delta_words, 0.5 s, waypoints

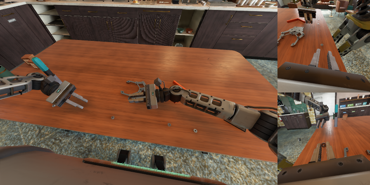R -36 377 257, -98 20 1, -1 -12 99, 16. L -273 387 234, 85 46 -27, -38 16 -91, 24. Base. Head 8 52. Camera 1249, 0 79 62, 100 0 0

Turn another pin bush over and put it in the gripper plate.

R right 74 down 15 away 13 tipaway 12 ccw 16 tipright 25 close 16 L left 109 down 15 near 2 tipaway 16 cw 13 tipleft 25 B500500500 E500500
